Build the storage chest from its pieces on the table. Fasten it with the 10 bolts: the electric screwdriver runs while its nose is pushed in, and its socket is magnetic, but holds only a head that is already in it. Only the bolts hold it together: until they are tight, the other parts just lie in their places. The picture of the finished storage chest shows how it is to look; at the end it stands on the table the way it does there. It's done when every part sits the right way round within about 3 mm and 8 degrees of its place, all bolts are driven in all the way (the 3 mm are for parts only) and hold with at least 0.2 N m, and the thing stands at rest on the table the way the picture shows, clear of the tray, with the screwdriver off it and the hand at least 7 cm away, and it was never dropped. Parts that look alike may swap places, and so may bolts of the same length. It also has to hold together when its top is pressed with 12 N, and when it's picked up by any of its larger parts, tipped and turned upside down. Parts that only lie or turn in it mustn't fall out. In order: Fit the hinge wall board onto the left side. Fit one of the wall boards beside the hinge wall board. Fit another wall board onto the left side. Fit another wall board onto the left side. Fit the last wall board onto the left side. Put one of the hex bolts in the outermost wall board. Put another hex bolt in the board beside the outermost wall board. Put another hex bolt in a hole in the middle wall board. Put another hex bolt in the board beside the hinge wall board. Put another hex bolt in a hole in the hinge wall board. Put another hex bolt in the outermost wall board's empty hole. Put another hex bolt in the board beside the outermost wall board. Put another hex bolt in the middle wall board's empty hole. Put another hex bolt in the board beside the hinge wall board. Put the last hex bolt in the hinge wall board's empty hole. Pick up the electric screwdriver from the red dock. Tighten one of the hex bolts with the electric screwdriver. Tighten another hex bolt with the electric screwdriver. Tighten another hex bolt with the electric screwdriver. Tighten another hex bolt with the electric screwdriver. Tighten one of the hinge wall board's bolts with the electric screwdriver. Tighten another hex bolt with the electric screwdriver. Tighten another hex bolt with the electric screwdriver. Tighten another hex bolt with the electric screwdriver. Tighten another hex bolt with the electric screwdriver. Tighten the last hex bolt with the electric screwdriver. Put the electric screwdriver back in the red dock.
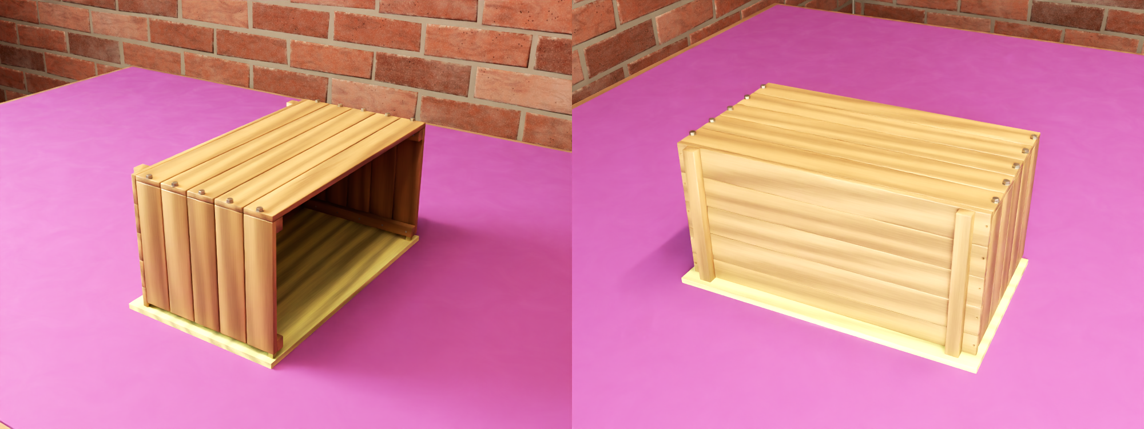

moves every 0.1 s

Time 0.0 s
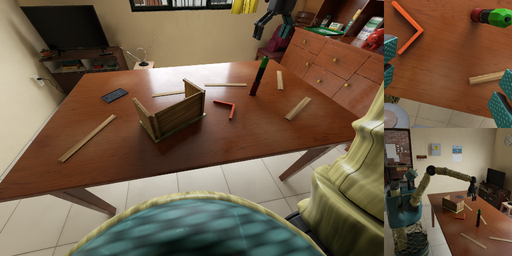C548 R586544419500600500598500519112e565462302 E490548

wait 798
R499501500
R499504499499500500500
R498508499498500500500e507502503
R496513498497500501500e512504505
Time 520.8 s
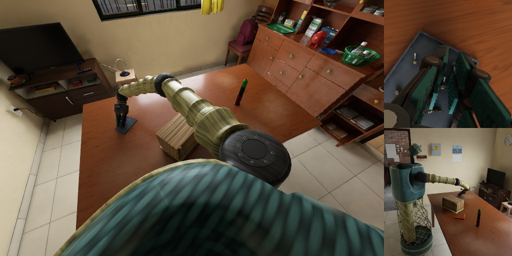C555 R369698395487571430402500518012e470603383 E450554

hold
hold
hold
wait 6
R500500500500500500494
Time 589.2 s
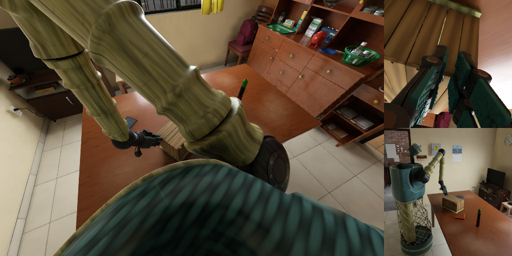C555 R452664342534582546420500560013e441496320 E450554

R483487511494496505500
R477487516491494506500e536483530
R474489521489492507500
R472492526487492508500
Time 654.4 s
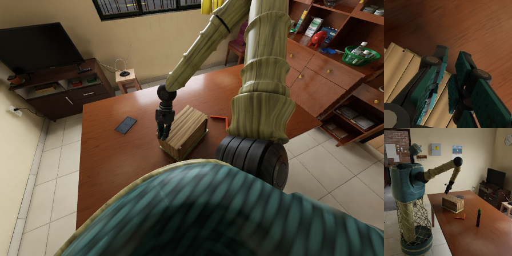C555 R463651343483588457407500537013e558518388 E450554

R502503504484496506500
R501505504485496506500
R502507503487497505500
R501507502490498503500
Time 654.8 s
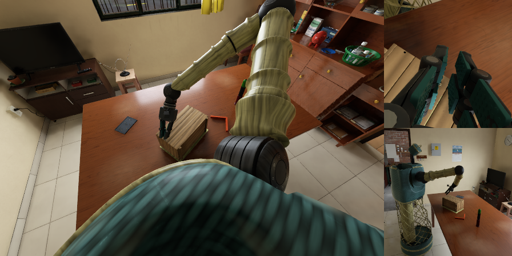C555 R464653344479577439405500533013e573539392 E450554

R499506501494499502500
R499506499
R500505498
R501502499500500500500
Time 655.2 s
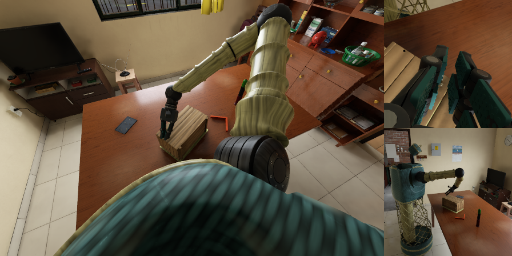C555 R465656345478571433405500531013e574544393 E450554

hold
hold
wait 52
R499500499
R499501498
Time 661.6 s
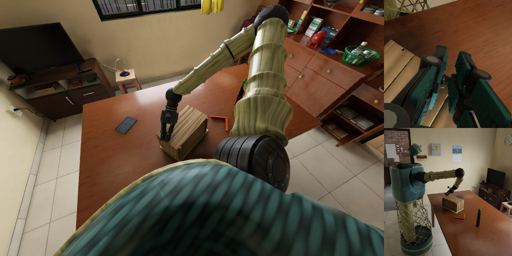C555 R465659344478571433405500531013e572545394 E450554

hold
hold
hold
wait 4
R499501500
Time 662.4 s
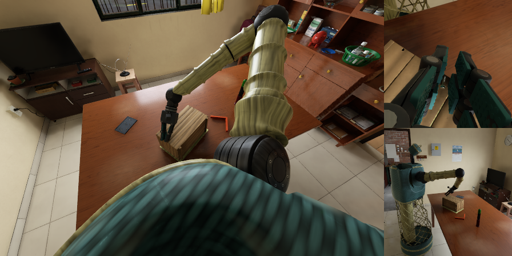C555 R465659344478571433405500531013e572545394 E450554

hold
hold
hold
hold
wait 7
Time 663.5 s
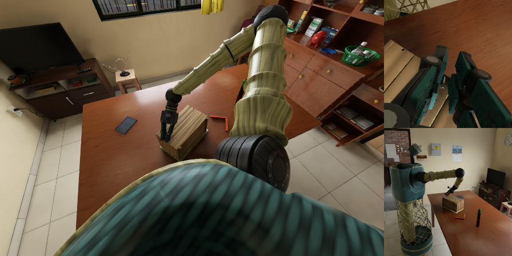C555 R464659344478571433405500531013e572545394 E450554

hold
hold
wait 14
R500501499500500500493
R500501499500500500493
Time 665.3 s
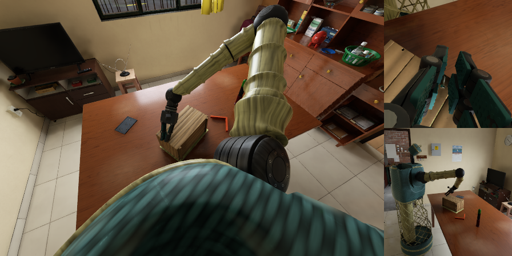C555 R464659344478571433405500531013e572545394 E450554

R500501499500500500493
R499501500
hold
hold
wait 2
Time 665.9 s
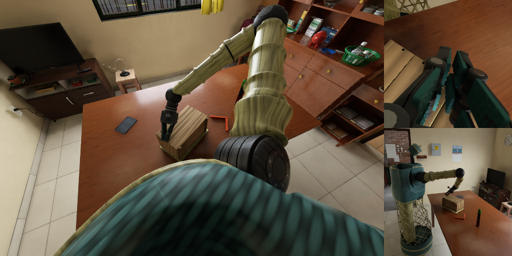C555 R464659344478571433405500531006e572545394 E450554

hold
hold
hold
hold
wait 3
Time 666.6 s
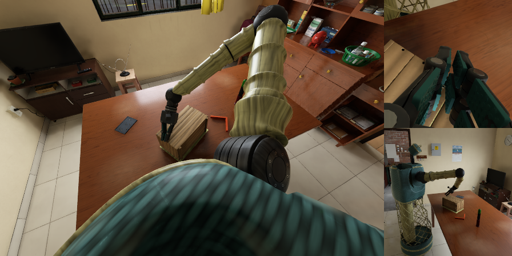C555 R464659344478571433405500531006e572545394 E450554

hold
hold
hold
hold
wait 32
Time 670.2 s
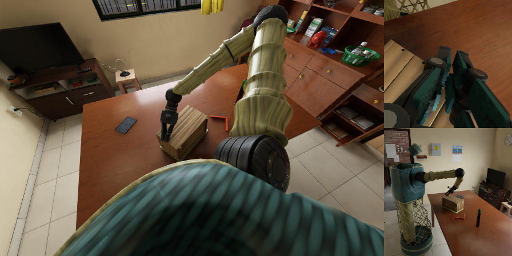C555 R464659344478571433405500531006e572545394 E450554

hold
hold
hold
hold
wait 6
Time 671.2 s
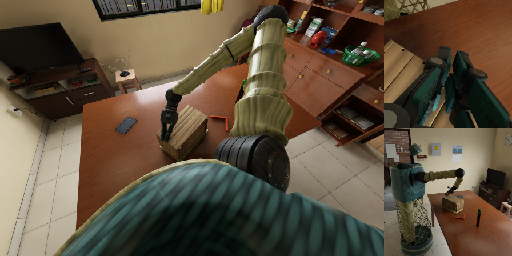C555 R464659344478571433405500531006e572545394 E450554

hold
hold
hold
hold
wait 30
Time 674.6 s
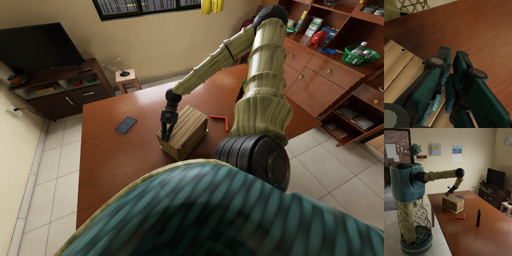C555 R464659344478571433405500531006e572545394 E450554

hold
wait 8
R500499499
R500497499501500500500
R500494499504501499500
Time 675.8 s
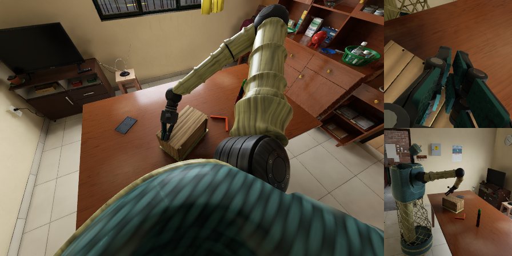C555 R465658343478572434405500531006e572545394 E450554

R499492497507502498500
R498491496511502496500
R497493496514503494500
R496494495516504494500
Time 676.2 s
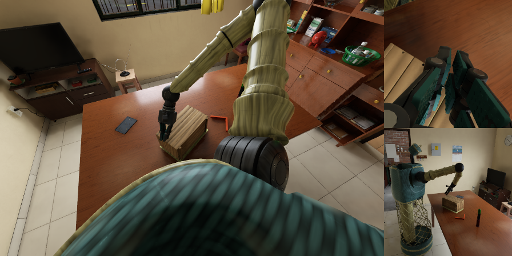C555 R464656342480581445406500535006e565531391 E450554

R497495494517504493500e453442485
R497495494517504493500e449447483
R496496494516504493500e442450480
R495497493516504492500e433450475
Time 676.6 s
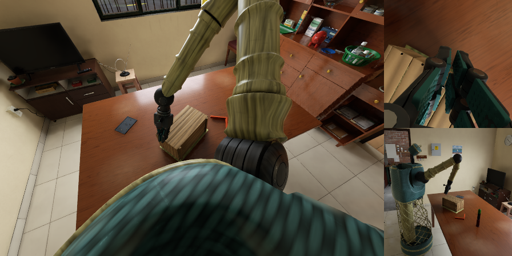C555 R462654340487595471409500541006e543507384 E450554

R495499492516504492500e430456471
R495500492516504492500e432465471
R496501492517505492500e438477475
R495502493517505491500
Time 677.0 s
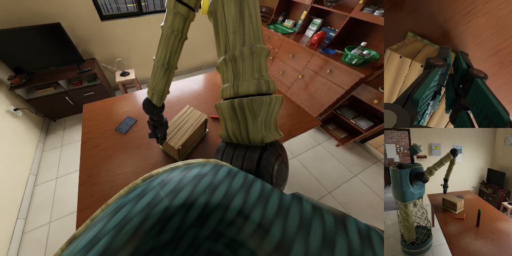C555 R461654337498600496412500547006e515492373 E450554

R494503493516505491500e433487471
R493504493516505491500
R494504493516505491500
R495505494516504490500
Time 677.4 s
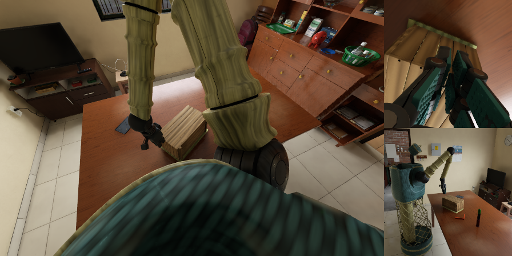C555 R458656334512597519415500553006e486489359 E450554

R496506495516504489500e438506464
R497507497515504490500
R498508498514504490500
R499508500512504491500
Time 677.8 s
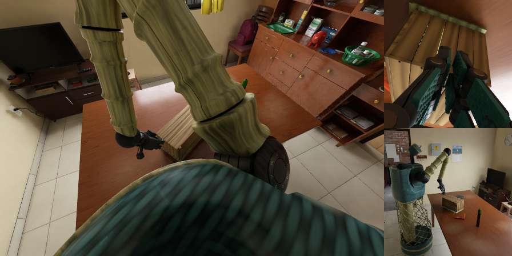C555 R457658333526589537418500558006e462492344 E450554

R500508500509503493500e461512472
R501506501507502496500
R501505501504501498500
R502503500
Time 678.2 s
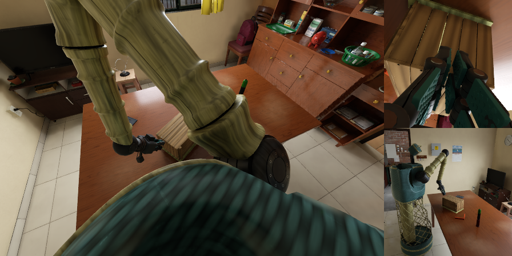C555 R458662334534583545420500560006e449497335 E450554

hold
hold
hold
hold
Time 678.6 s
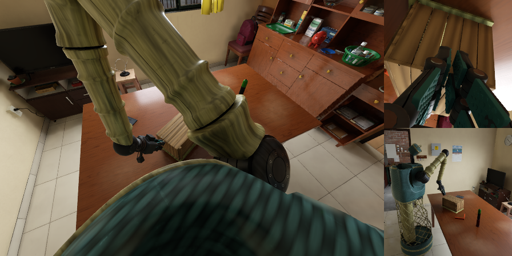C555 R458662333534583545420500560006e449497335 E450554

hold
hold
R500500500
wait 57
R501500501
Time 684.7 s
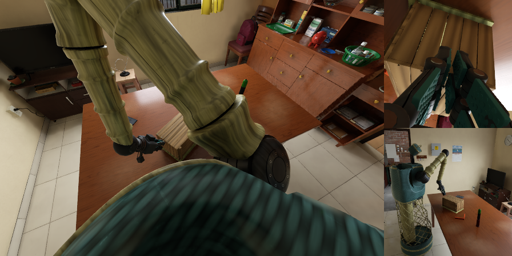C555 R458662333534583545420500560006e449497335 E450554

R502501503
R504502506
R505502507
R504503505
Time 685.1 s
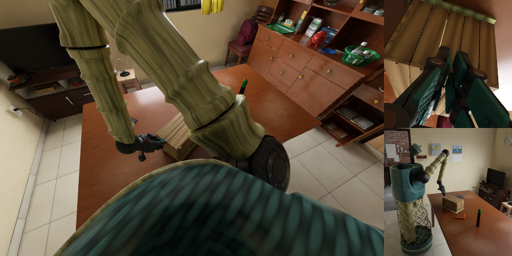C555 R459663336534583545420500560006e449498336 E450554

R503503503
R501503502
R500502501
R500502500
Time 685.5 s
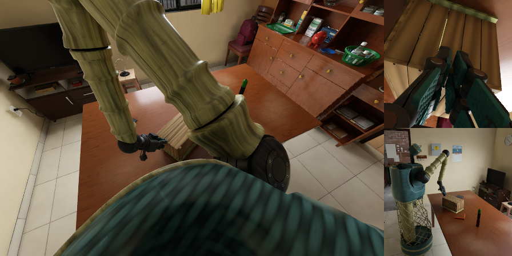C555 R460664337534583545420500560006e449499336 E450554

hold
R500502500
hold
hold
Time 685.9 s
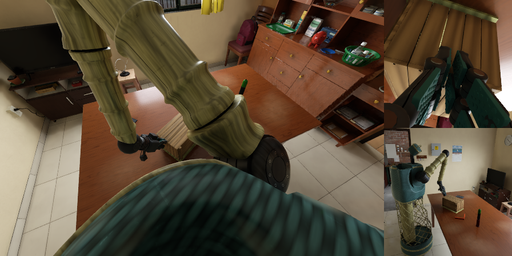C555 R460664337534582545420500560006e448499336 E450554

hold
hold
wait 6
R500501500
R500500500
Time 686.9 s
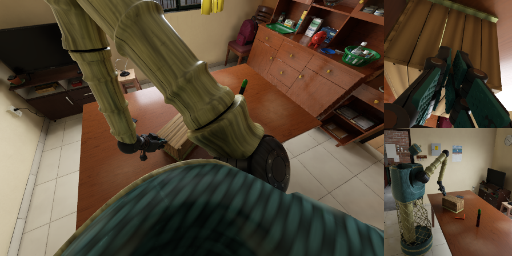C555 R460664337534582545420500560006e448499336 E450554

R501499500
hold
hold
R500500500
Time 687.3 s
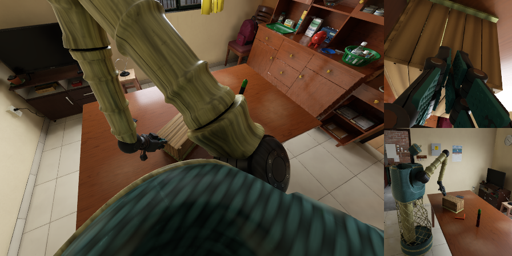C555 R460664337534583545420500560006e449499336 E450554

R500502500
hold
hold
hold
hold
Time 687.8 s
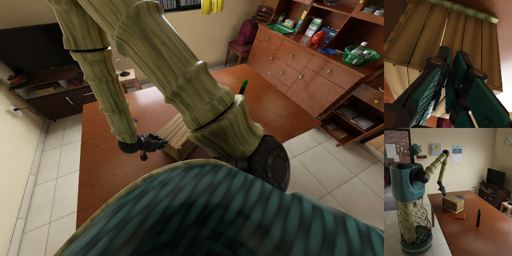C555 R460664337534583545420500560006e449499336 E450554

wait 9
R500501500
hold
hold
hold
hold
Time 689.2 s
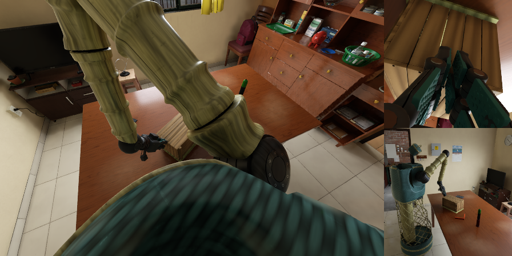C555 R460664337534583545420500560006e448499337 E450554

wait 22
R500500500
R500501500
hold
R499501500
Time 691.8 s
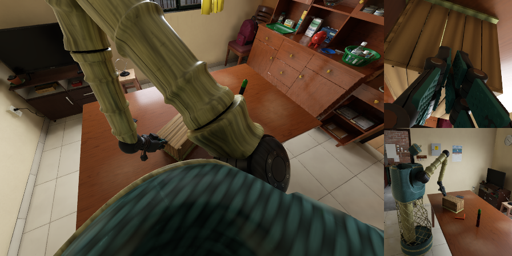C555 R460665337534583545420500560006e448500337 E450554

R500501500
R500501500500500500507
hold
hold
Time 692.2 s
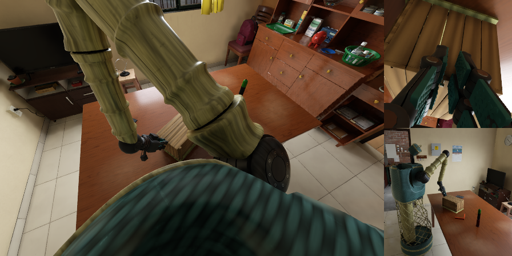C555 R460665337534583545420500560013e448500337 E450554

hold
hold
hold
hold
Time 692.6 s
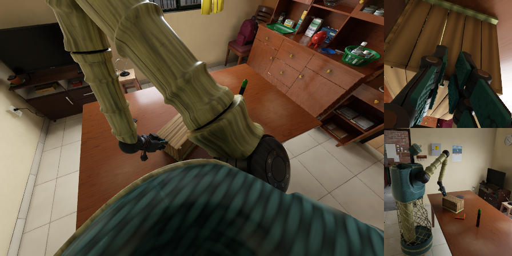C555 R460665337534583545420500560013e448500337 E450554

hold
hold
hold
hold
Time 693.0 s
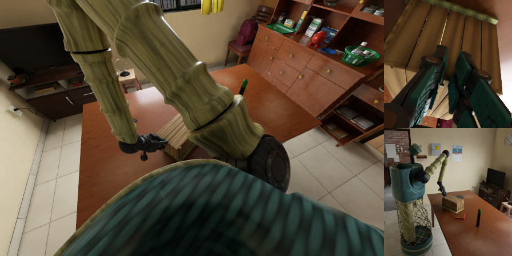C555 R460665337534583545420500560013e448500337 E450554

hold
hold
hold
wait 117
R500499499
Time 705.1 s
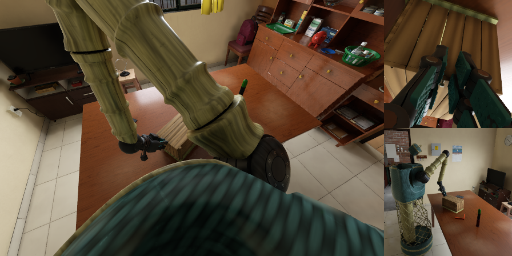C555 R460665337534583545420500560013e448500337 E450554

R499496499
R496493500499499500500
R490489503496497502500
R484487507494496504497
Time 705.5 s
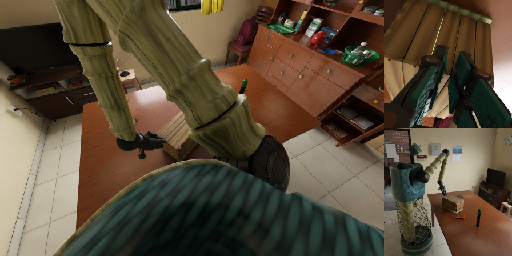C555 R457662338531585543419500558013e452497337 E450554

R476487512491494506507
R468489516489492508500e542486528
R464494521487491509500
R465499523485491508500
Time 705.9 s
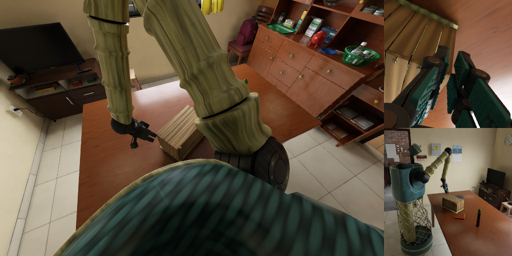C555 R443658345517594530412500548010e468491348 E450554

R466503523485491508500e542512544
R465504522485491508500
R466506523485491507500e542529549
R466509524485490507500
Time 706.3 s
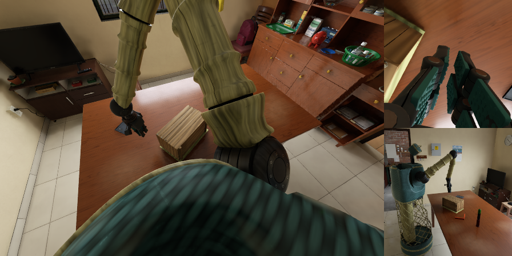C555 R428660355505599509407501536010e485499368 E450554

R467512524484490506500
R465513522484491506500e536557547
R466514522484491505500
R467516522484491505500
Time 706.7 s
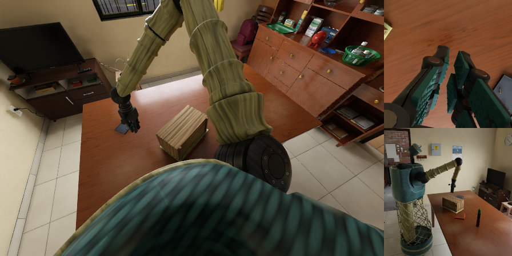C555 R413665364498599486402501522010e499522387 E450554

R467517522483491505500
R467518521483491504500
R468519521483491503500
R468521521484490502500
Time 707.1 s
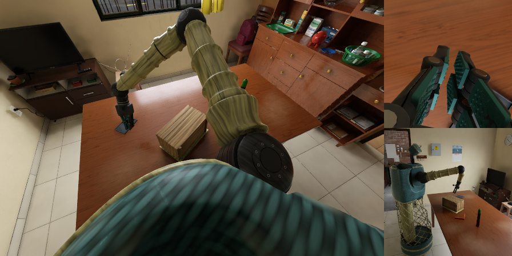C555 R401671373497593464400501510010e500548396 E450554

R469523522484490502500
R470525523483491501500e472562498
R471526521484492500500
R472528519485492500500
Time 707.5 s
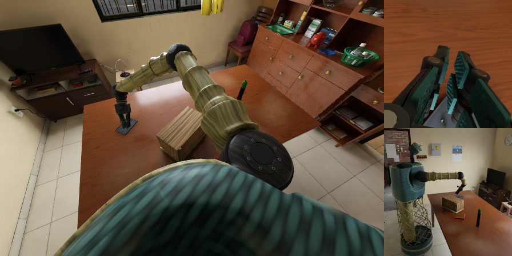C555 R387685384504580440400501494010e487575394 E450554

R476527513487493500500
R481523509490494500500
R487519505494496499500
R492514502497498499500e482524488
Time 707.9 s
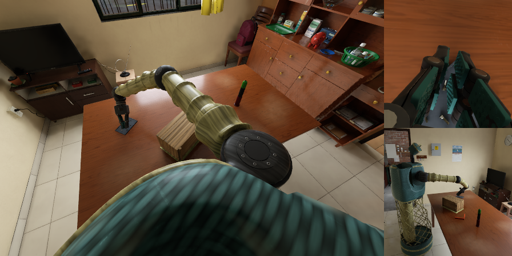C555 R380694389510571431401500486010e471594385 E450554

R495509500
R498506499
R499500499500500500500
R500501498
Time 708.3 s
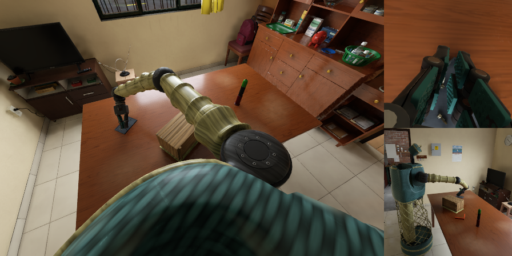C555 R379694389510571430401500486010e469596384 E450554

hold
hold
hold
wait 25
R500501499500501500500
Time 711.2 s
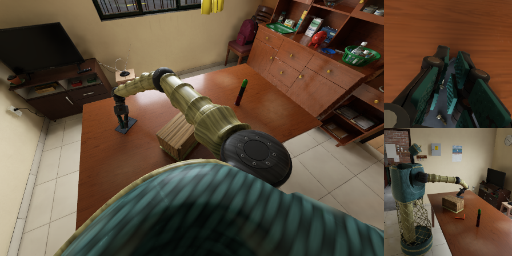C555 R379694389510571430401500486010e469596384 E450554

R499503498500502500500
R500505498500503500500
R500506498500503500500
R500505499
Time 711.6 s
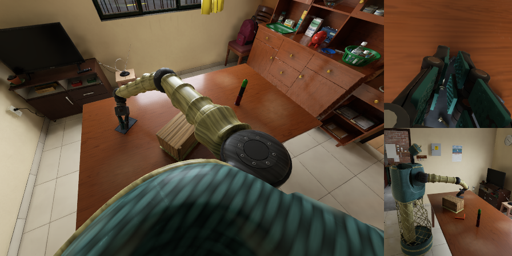C555 R379696388507571430401500490010e470597384 E450554

R499504499
R500503500
R500502500
hold
hold
